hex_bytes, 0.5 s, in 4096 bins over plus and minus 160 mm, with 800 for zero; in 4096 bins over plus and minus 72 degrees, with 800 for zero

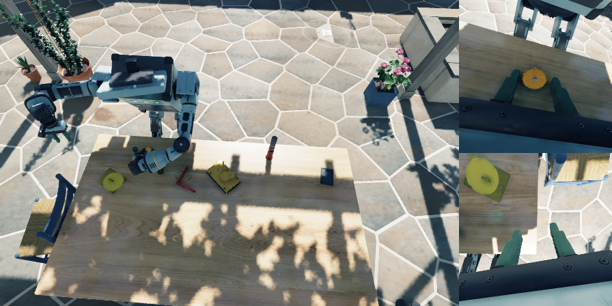R -918 1150 751, 0 99 -13, -99 -3 -17, 47. L -534 1405 835, 7 50 86, 100 -4 -6, 52. Base. Camera 2187, 0 86 50, 100 0 0

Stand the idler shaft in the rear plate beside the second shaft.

8008008008008008009307FC800804800800800BC1800800800
